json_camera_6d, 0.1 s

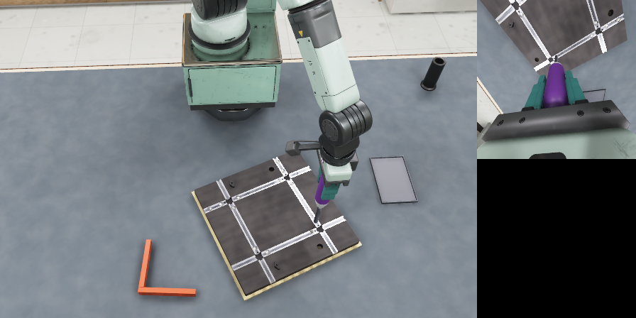R 195 61 1048, -1 58 81, -9 -81 58, 34. Camera 1071, 0 -58 -81
{"arm": {"position": [0.195, 0.061, 1.048], "rotation": [-0.996, 0.070, -0.057, -0.090, -0.811, 0.578], "gripper": 0.034}}

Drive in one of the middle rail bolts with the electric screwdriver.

{"arm": {"position": [0.195, 0.063, 1.050], "rotation": [-0.996, 0.071, -0.055, -0.090, -0.809, 0.581], "gripper": 0.025}}
